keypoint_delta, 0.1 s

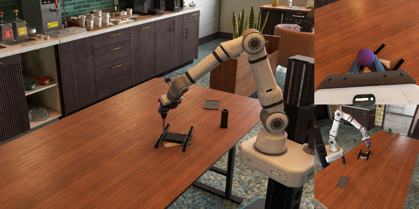R 34 747 1708, -34 79 51, 83 0 55, 37. Base. Camera 930, 0 39 92, 100 0 0

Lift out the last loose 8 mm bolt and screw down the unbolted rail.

R533491495510501510494500497 B500500500
